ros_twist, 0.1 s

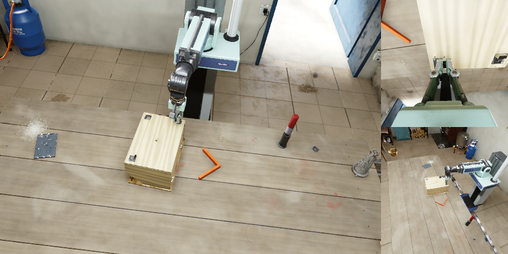R 531 -69 188, 0 0 -100, -10 -100 0, 7. Base. Camera 1575 2 1339, -66 0 -75, -9 99 8

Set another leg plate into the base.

twist: {linear: {x: -0.003, y: -0.004, z: -0.009}, angular: {x: 0.00, y: 0.00, z: 0.00}}
gripper: {position: 0.000}
cmd_vel: {linear: {x: 0.000, y: 0.000}, angular: {z: 0.00}}
